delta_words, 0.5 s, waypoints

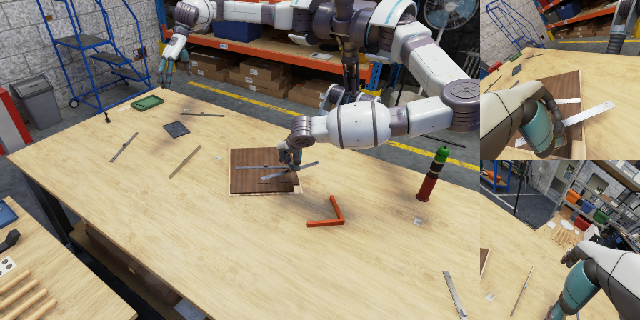R -270 487 1218, 0 100 0, -57 0 -82, 119, tips 21 -13 152, 30 130 154, 6 130 154. L 182 763 954, 12 99 -6, 48 -11 -87, 0, tips 24 -45 134, 28 -67 135, 9 -56 79. Base. Camera 844, -2 60 80, 100 3 0

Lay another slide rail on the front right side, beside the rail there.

R right 0 tipaway 0t500500500i500500500m500500500 L left 81 down 4 away 117 cw 19t501493496i501506497m500501501 B500500500
